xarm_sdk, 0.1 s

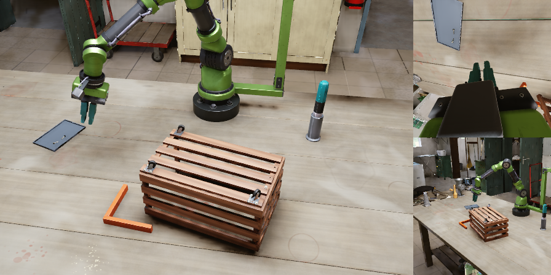R 300 -347 128, 9 -26 -96, -16 95 -27, 11. Camera 1207 175 805, -78 -14 -61, -16 99 -1
arm.set_servo_cartesian([299.6, -347.0, 128.2, -164.6, 2.4, -170.0])
arm.set_gripper_position(101)

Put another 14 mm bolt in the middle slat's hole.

arm.set_servo_cartesian([282.5, -386.2, 111.7, -168.7, 3.2, -177.7])
